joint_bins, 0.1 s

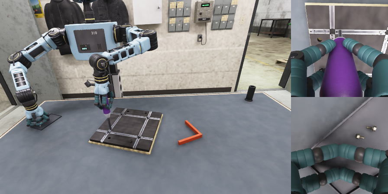R joints 52 51 -82 87 -112 79 98, 420 -301 0, -17 -10 -98, -52 86 0, 0, tips 19 -6 108, 19 5 107, -19 5 108, -19 -5 107. L joints 86 37 -97 88 89 -79 36, 514 155 167, -1 -4 -100, -97 25 0, 9, tips 21 12 130, 19 -13 130, -19 -6 127, -19 7 127. Torso joints 731. Base. Camera 1162 385 548, -89 -4 -46, -2 100 -5

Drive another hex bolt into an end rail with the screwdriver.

129 129 129 130 129 130 129 1 128 128 128 128 128 128 128 128 128 128 128 128 128 128 128 128 128 128 128 0 128 128 128 128 128 128 128 128 128 128 128 128 128 128 128 128
